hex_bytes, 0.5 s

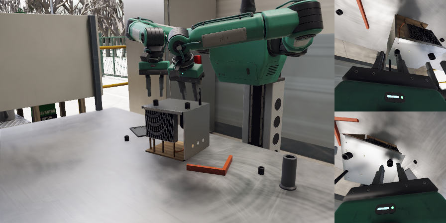R -51 204 1138, 0 100 0, -99 0 14, 36. L 77 199 1033, 19 91 37, -85 -4 53, 36. Camera 438, -1 24 97, 100 3 0

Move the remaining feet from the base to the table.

80A7ED9488027F4815ACE7B7938929811701726AB2
